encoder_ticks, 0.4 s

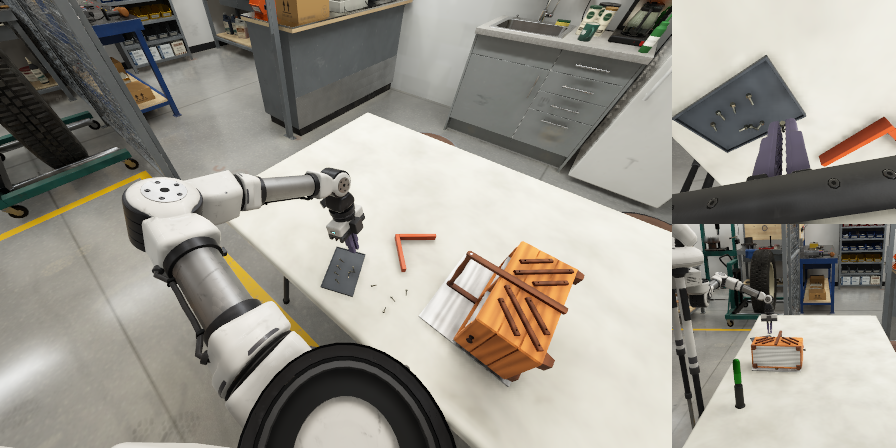R joints -55 98 111 103 67 64 -97, 693 -3 54, -16 -27 -95, 86 -51 0, 6. Torso joints 641. Base. Head 5 49. Camera 247 7 669, 65 6 -76, 9 -100 0
1423,3165,3312,3224,2808,2776,944,6,641,0,0,2048,2109,2607

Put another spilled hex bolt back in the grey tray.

1415,3142,3336,3196,2823,2768,979,6,641,0,0,2048,2110,2607
